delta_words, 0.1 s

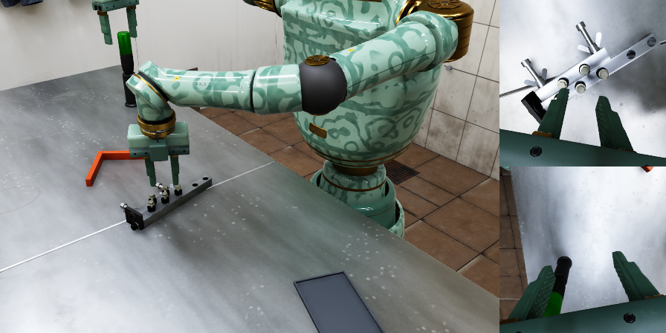R -336 365 1277, 2 100 -2, -62 0 -78, 70. L -173 530 841, -1 99 13, 99 0 11, 34. Base. Camera 613, 0 51 86, 100 0 0

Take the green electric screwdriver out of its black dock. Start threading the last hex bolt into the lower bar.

R left 10 up 6 away 47 tipaway 1 tipleft 1 L left 1 down 7 away 4 tipnear 6 cw 5 tipright 1 B500500500
